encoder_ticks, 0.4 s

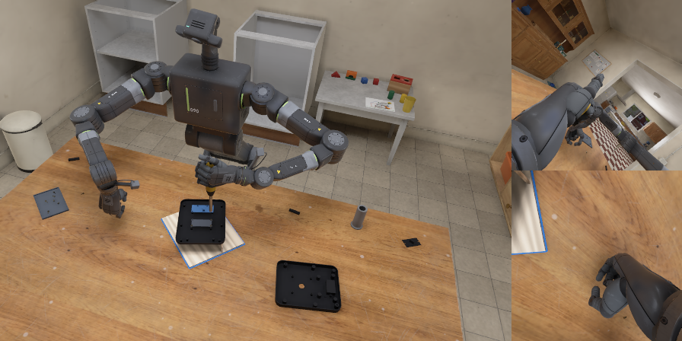R joints 77 31 -79 79 80 -99 40, 459 -170 76, -73 -11 -67, 67 5 -74, 4, tips 17 33 107, 18 60 108, 7 43 74, -10 40 66, -21 39 60. L joints 64 69 -72 116 26 27 137, 427 111 343, -24 -96 13, -96 21 -19, 0, tips 66 -95 80, 22 -40 76, 5 -38 75, -11 -38 75, -29 -45 74. Torso joints 261. Base. Camera 1317 509 1126, -75 -17 -65, -28 96 7
2920,2399,1150,2944,2959,925,2507,4,17,33,107,18,60,108,7,43,74,-10,40,66,-21,39,60,2775,2828,1227,3365,2347,2350,3601,0,66,-95,80,22,-40,76,5,-38,75,-11,-38,75,-29,-45,74,261,0,0,2048

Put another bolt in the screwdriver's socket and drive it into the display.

2910,2474,1143,3015,2913,874,2793,4,17,33,107,18,60,107,7,43,75,-10,40,66,-21,39,60,2779,2828,1225,3366,2344,2349,3604,0,65,-96,80,22,-41,72,5,-39,69,-11,-39,70,-29,-45,72,261,0,0,2048
